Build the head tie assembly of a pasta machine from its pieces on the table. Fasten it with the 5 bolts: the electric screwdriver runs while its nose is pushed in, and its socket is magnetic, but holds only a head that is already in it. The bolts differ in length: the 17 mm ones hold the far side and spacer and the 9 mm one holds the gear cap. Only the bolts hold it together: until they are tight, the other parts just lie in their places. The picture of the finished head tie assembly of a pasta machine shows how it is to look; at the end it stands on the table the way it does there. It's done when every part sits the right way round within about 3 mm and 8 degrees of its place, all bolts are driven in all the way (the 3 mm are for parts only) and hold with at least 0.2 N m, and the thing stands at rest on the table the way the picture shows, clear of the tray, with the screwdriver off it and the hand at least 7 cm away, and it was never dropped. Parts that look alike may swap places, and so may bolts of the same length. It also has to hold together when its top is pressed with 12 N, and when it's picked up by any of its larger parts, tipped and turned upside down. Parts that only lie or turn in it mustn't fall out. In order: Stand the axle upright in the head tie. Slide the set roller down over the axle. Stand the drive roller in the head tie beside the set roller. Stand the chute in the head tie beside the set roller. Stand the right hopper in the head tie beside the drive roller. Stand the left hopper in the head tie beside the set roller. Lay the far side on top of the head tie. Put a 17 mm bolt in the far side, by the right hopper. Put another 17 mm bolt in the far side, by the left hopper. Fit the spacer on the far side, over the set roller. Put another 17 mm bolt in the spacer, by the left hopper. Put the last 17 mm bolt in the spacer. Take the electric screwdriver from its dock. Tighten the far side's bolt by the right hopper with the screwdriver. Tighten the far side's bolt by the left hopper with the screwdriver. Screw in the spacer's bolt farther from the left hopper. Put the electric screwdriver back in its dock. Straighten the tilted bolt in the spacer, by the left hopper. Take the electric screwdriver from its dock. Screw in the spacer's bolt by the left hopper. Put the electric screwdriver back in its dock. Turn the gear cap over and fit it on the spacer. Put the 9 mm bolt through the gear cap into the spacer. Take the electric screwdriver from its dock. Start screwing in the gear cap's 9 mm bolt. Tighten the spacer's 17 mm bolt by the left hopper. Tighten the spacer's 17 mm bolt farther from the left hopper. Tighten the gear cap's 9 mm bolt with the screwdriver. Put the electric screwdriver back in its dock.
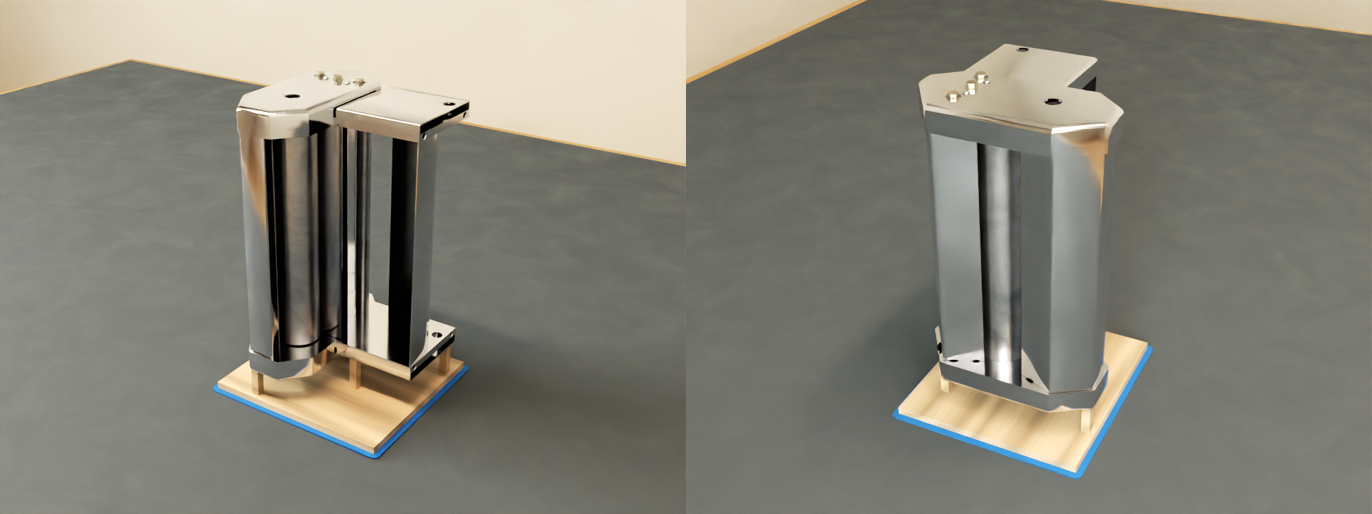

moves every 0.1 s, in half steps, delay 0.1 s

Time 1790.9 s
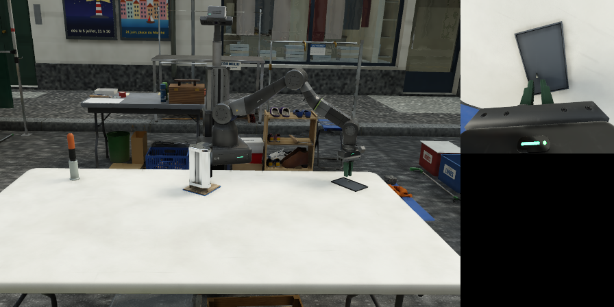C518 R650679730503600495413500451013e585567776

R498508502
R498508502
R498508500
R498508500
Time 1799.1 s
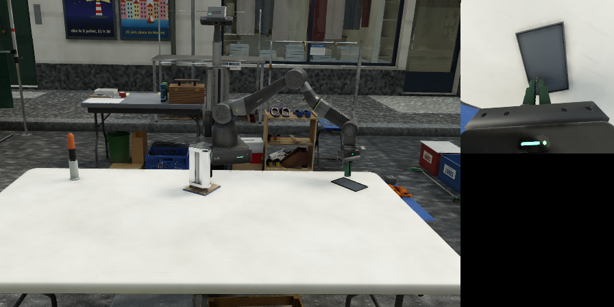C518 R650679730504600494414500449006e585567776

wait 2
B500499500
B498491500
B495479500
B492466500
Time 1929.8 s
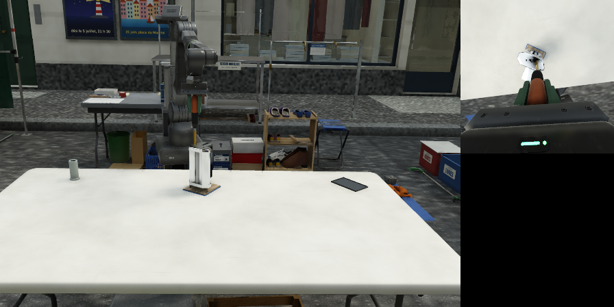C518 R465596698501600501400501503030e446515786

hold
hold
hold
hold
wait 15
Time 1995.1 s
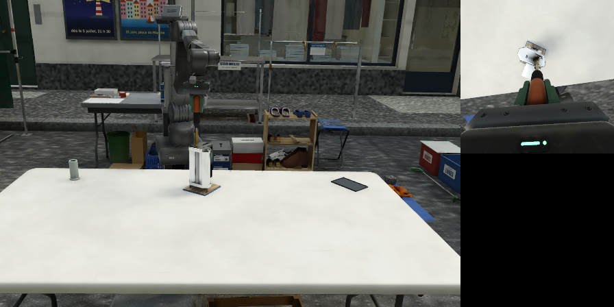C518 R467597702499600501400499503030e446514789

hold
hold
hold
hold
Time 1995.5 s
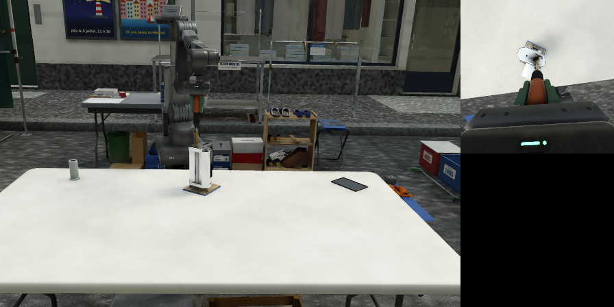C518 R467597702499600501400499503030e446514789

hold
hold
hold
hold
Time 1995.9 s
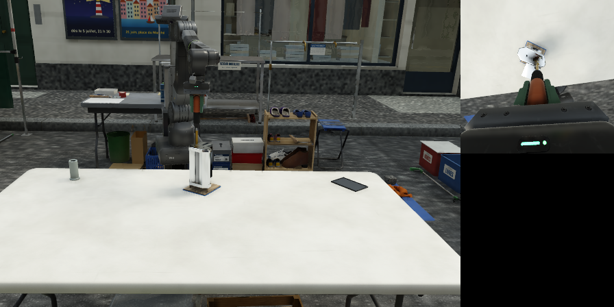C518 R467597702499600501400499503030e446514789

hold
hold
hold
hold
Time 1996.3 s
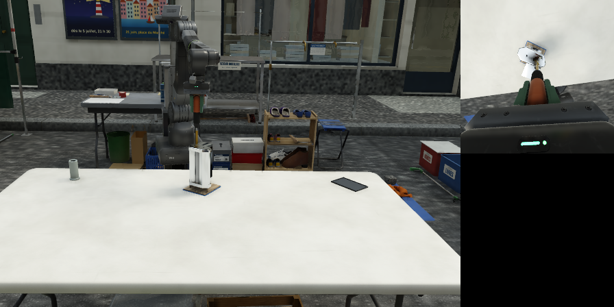C518 R467597702499600501400499503030e446514789

hold
hold
hold
hold
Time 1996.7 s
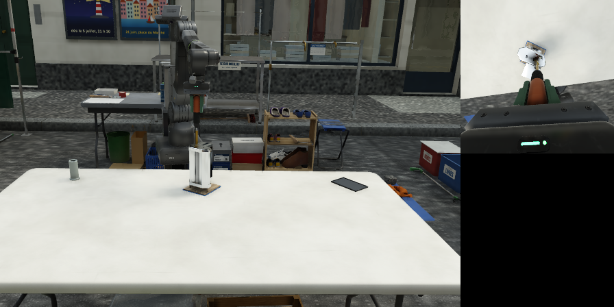C518 R467597702499600501400499503030e446514789

hold
hold
hold
hold
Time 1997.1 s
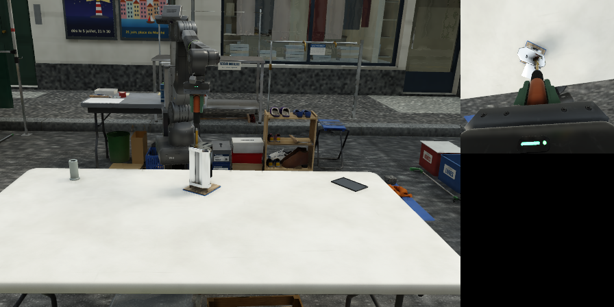C518 R467597702499600501400499503030e446514789

hold
hold
hold
hold
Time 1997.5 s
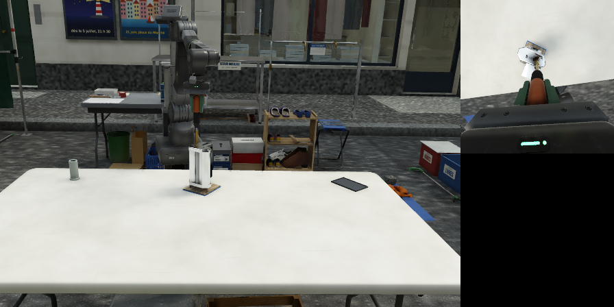C518 R467597702499600501400499503030e446514789

hold
hold
hold
R498500500
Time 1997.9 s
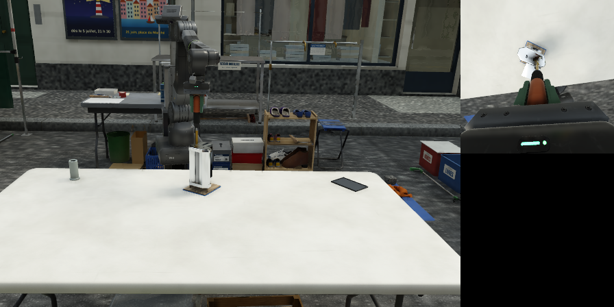C518 R467597702499600501400499503030e446514789

R498504500500500498500
R498506500
R498508502
hold
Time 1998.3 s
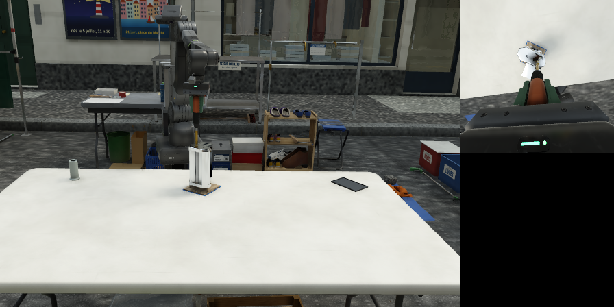C518 R466597702500600501400500503030e446514788

R500506502
hold
R500508500
hold
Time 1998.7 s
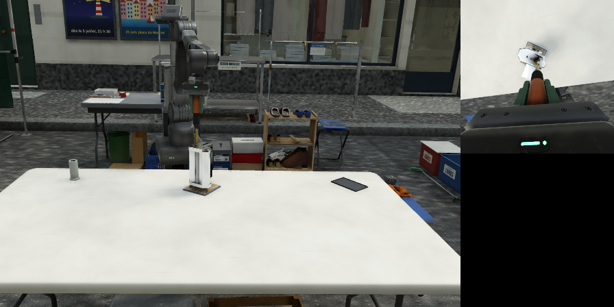C518 R466597702500600500400500503030e446514789

R502508500
R500508504
R501508508
R502510506
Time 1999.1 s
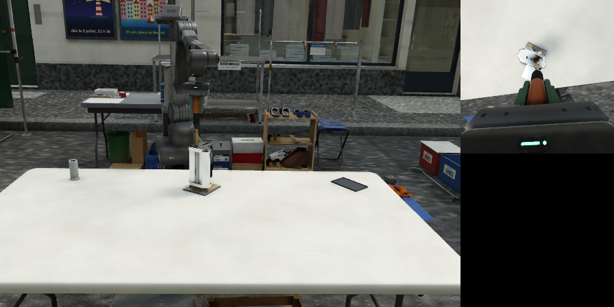C518 R466598702500600500400500503030e446514788

R498508502
hold
R494508504
R500510502
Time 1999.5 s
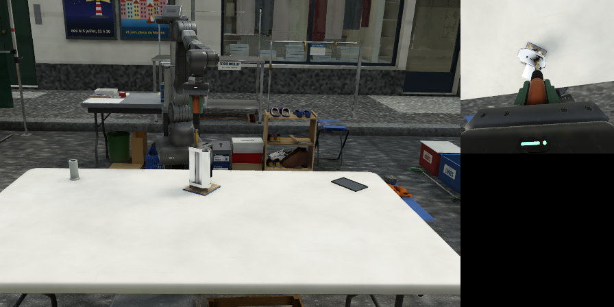C518 R466598702500600499400500503030e445514789

R502510496
R500508494
hold
R504510504
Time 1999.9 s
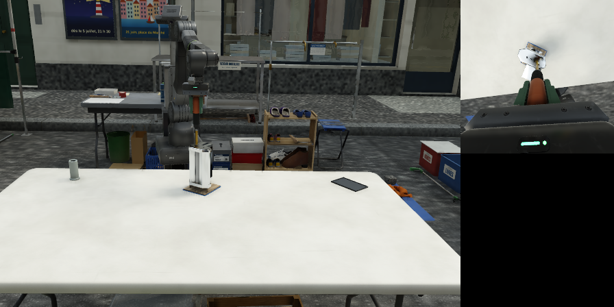C518 R466598701500600500400500503030e446514788

R508510501
R504510502
R498510504
R498508506
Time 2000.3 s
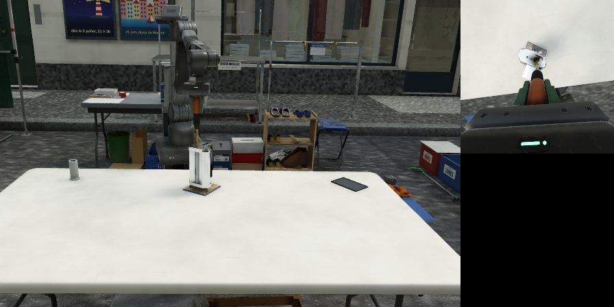C518 R466598701500600500400500503030e446514788

hold
hold
hold
hold
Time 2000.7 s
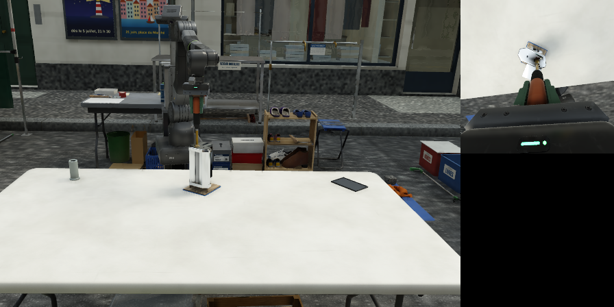C518 R466598702501600500400501503030e446514789

R502508502
hold
hold
hold
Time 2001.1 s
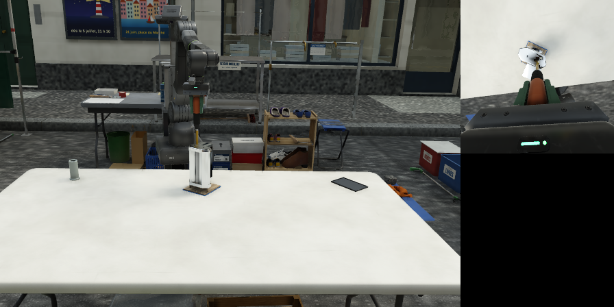C518 R466598702501600500400501503030e446514788

hold
hold
hold
hold
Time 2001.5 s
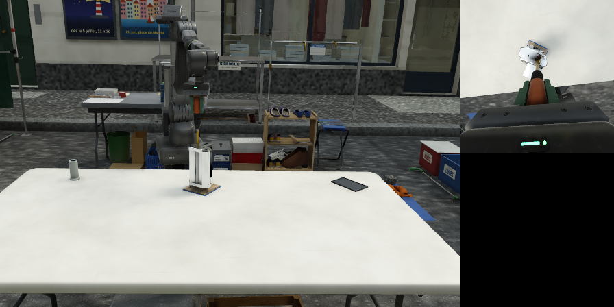C518 R467598702502600501400502503030e446514788

hold
hold
hold
hold
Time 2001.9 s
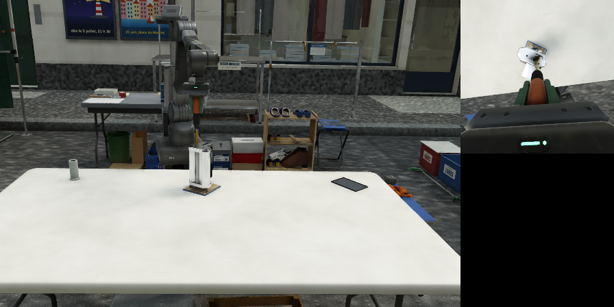C518 R467598702501600501400501503030e446514788

hold
hold
hold
hold
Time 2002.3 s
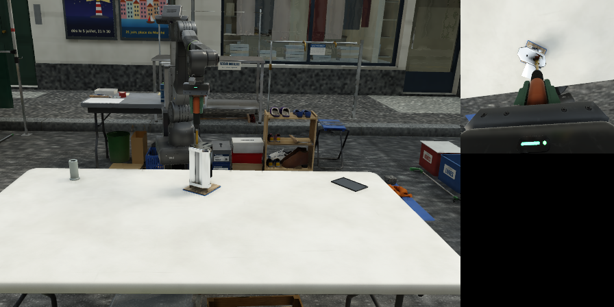C518 R467598702501600501400501503030e446514788

hold
hold
hold
hold
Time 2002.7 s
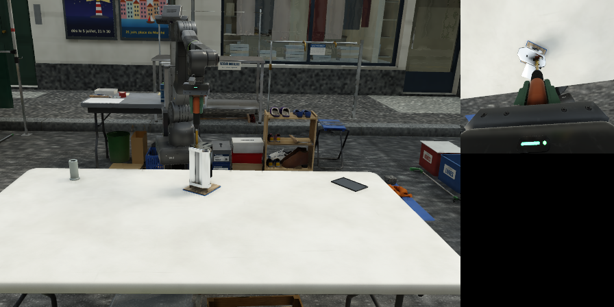C518 R467598702501600501400501503030e446514788

hold
hold
hold
hold
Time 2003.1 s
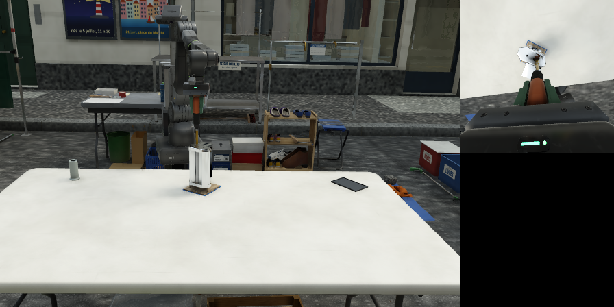C518 R467598702501600501400501503030e446514788

hold
hold
R500504500
R496498500
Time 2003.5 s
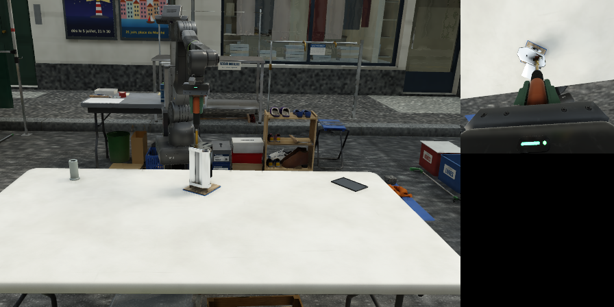C518 R467598702501600501400501503030e446514788

R498492504
R502490502
R500488500
R498488502
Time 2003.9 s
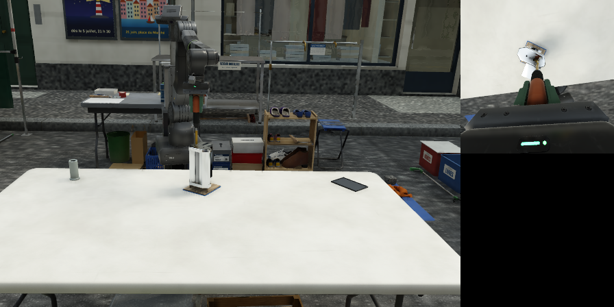C518 R466596702500600501400500503030e446514789

R500490504
R500494502
hold
hold
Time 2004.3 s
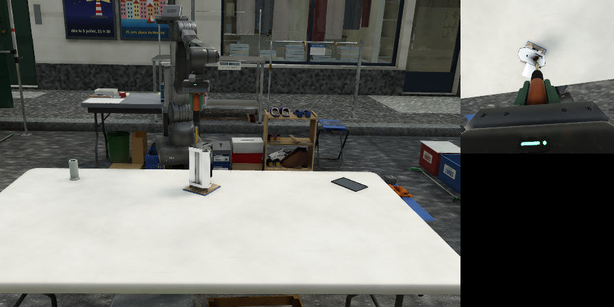C518 R466595702500600501400500503030e445514789

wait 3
R500498504
R500500506
R500500506
R500500504
hold
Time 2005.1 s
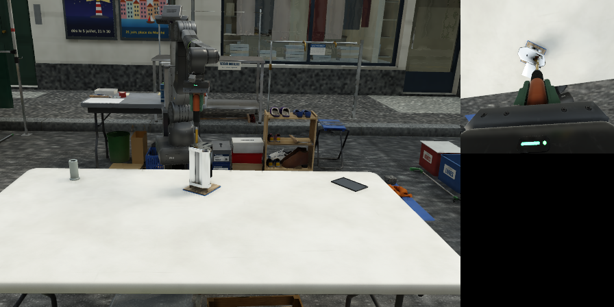C518 R466595702500600501400500503030e445514789

hold
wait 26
R500498500
R500500498
R500500496
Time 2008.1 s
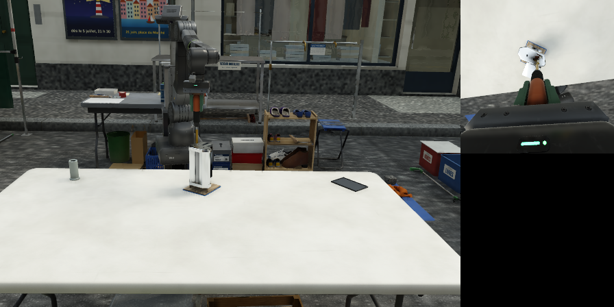C518 R467596702500600501400500503030e445514789

R498500498
R498502500
R500502502
R500502502
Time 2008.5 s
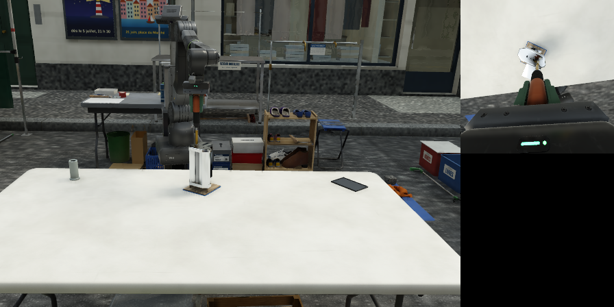C518 R466597701500600501400500503030e446514788

R498502502
R498502502
R500498502
hold
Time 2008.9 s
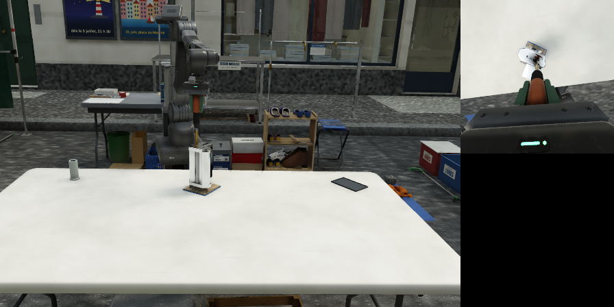C518 R466597701500600501400500503030e446514788

hold
hold
hold
hold
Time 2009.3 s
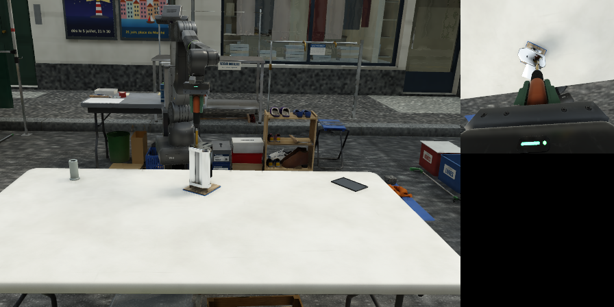C518 R467597701500600501400500503030e446514788

hold
hold
hold
hold
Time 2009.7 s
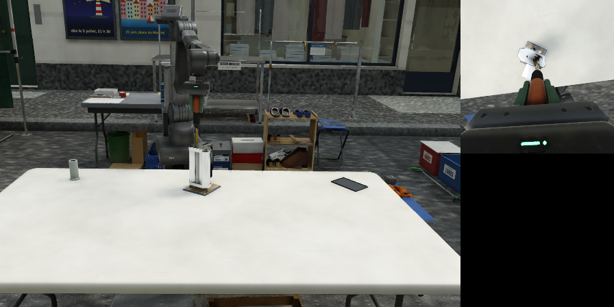C518 R467597701500600501400500503030e446514788

hold
hold
hold
hold
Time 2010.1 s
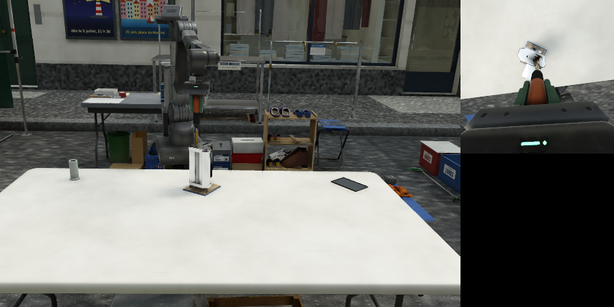C518 R467597701500600501400500503030e446514788

hold
hold
hold
hold
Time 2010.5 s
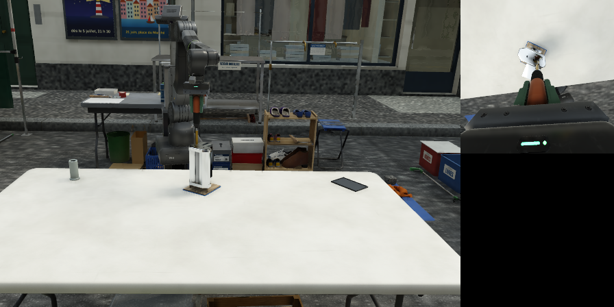C518 R467597701500600501400500503030e446514788

hold
hold
hold
hold
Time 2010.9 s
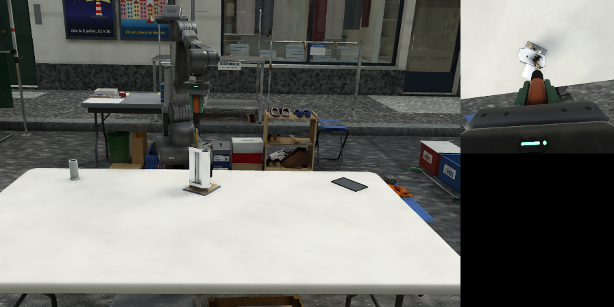C518 R467597701500600501400500503030e446514788

hold
hold
hold
hold
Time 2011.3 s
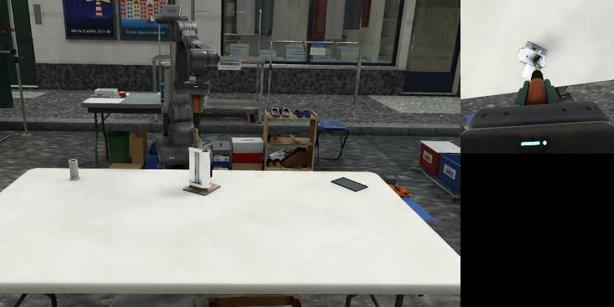C518 R467597701500600501400500503030e446514788

hold
hold
hold
hold
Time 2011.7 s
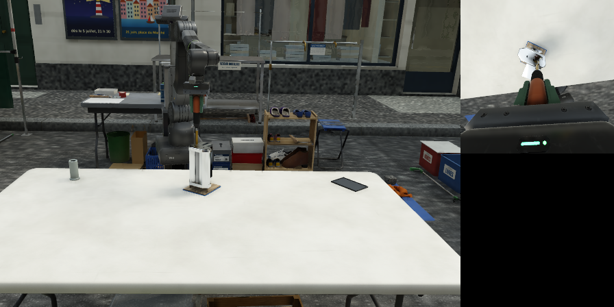C518 R467597701500600501400500503030e446514788

hold
hold
hold
R498500500
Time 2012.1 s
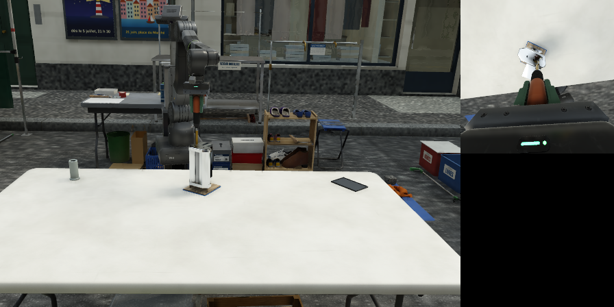C518 R467597701500600501400500503030e446514788

R498504500
R498506502
R498508502500500502500
hold
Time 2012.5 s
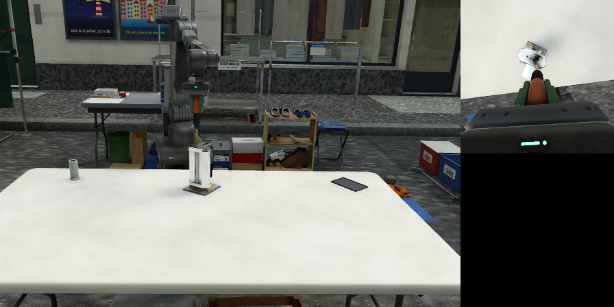C518 R466598701500600501400500503030e446514788

R500504500
R500506500
hold
R500506500
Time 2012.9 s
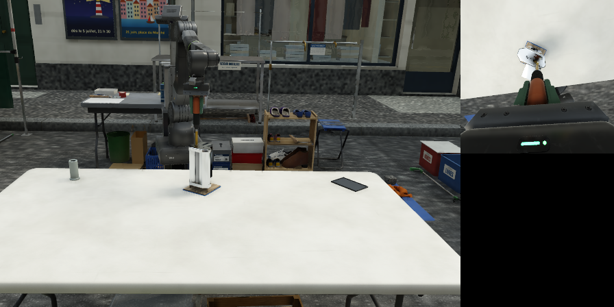C518 R466598701500600501400500503030e446514787

R500506500
R500508502
hold
R498506504
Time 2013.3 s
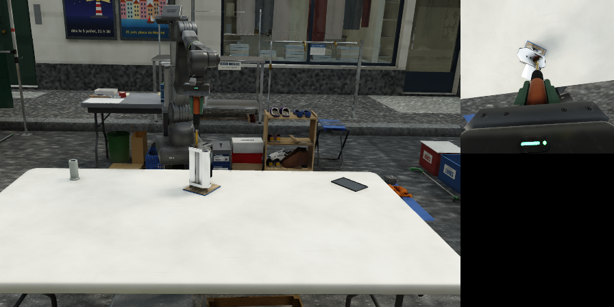C518 R467598701500600501400499503030e446514787

hold
R496508502
R496508500
R496508498
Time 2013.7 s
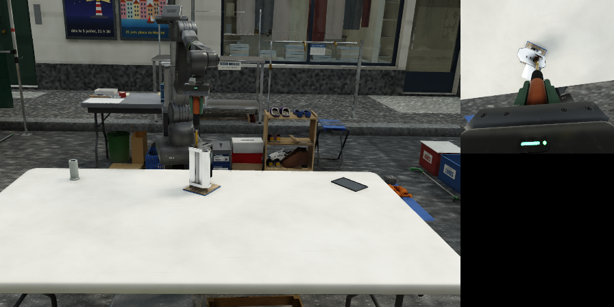C518 R466598702500600501400500503030e446514788

hold
R498508498
R500508498
R502508498
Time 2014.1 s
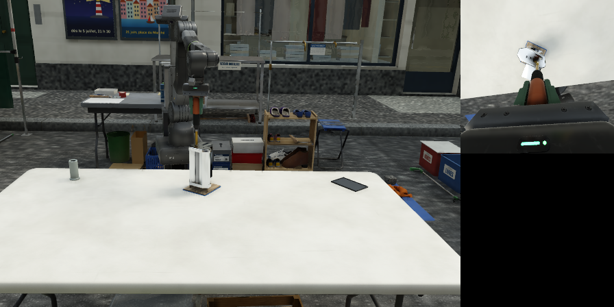C518 R466598701500600502400500503030e446514787

R504508500
R502508504
R500508506
R498508504
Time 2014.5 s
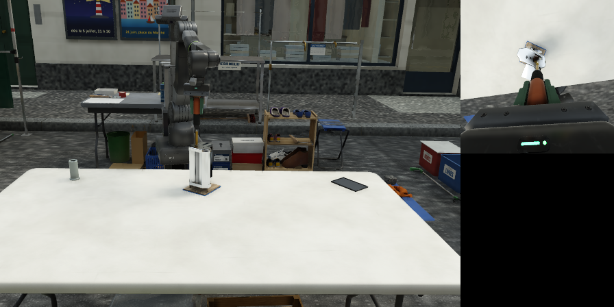C518 R467598702499600501400499503030e446514787

R498508500
R498508498
hold
hold
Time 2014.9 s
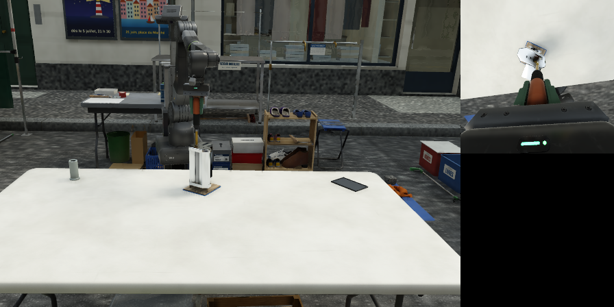C518 R466598701500600501400500503030e446514787

hold
hold
hold
hold
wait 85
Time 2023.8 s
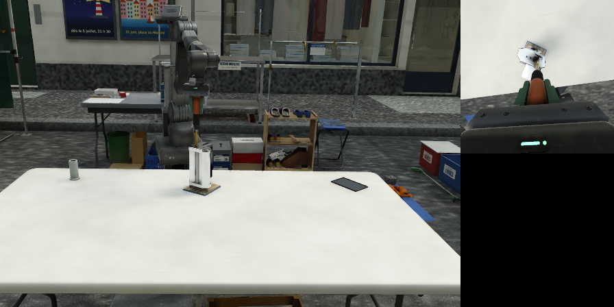C518 R466598701500600501400500503030e446514787

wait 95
R498500502
R498484502
R496474496
R491472485
